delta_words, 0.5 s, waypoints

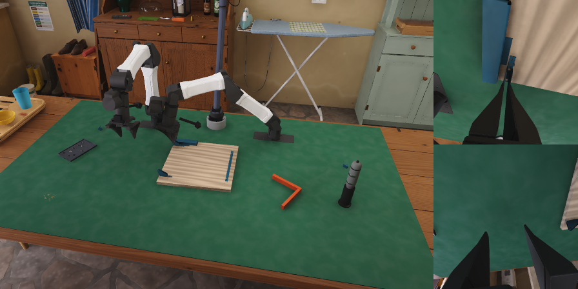R -385 795 1189, -5 97 -25, 98 0 -18, 60. L -196 872 1259, -24 96 9, -17 5 -98, 8. Camera 916, 0 58 82, 100 0 0

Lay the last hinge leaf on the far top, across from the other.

R right 0 tipaway 0 L left 1 up 3 near 5 tipaway 4 close 8
